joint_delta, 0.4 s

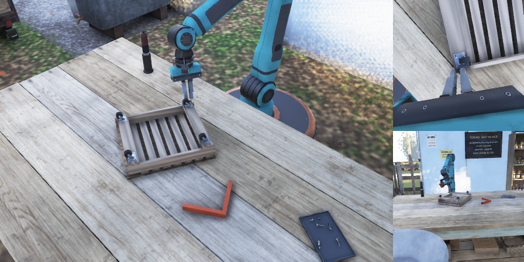R joints 10 -13 125 18 63 101, 523 -15 87, 14 26 -96, 88 -48 0, 10. Base. Camera 1260 757 889, -52 -52 -68, -69 72 -1

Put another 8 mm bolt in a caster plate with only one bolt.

R505496495499510498500 B500500500
